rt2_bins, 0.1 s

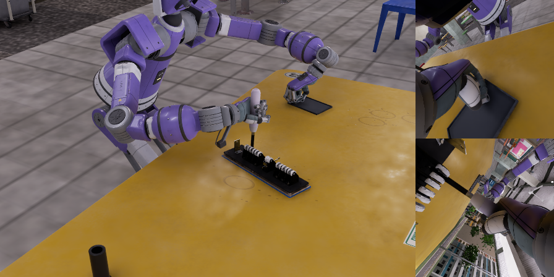R 614 -158 167, 86 50 -8, -50 86 -4, 0, tips 35 65 102, 20 40 65, 5 39 65, -10 37 59. L 494 272 -1, -4 -5 -100, 69 72 -6, 0, tips 18 -41 106, 19 -54 107, 6 -45 63, -10 -43 56. Base. Camera 1275 -1522 905, -49 73 -48, 84 54 -3

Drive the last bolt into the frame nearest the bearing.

0 128 129 128 128 128 128 255 128 128 128 128 128 128 128 128 128 128 128 128 128 128 128 128 128 128 255 128 128 128 128 128 128 128 128 128 128 128 128 128 128 128
